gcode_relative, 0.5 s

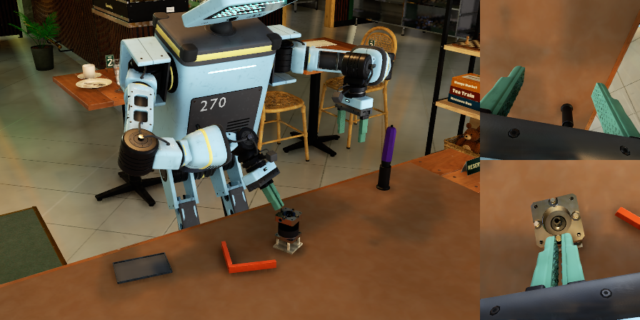R 447 -33 128, 54 25 -81, 43 -90 1, 6. L 438 238 287, 0 0 -100, -100 0 0, 80. Camera 1559 -826 870, -78 47 -40, 52 86 -1

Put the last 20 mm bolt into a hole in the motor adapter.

T1 G91 G1 X-0.3 Y0.2 Z-5.6 A0.0 B0.0 C0.0 S3.6
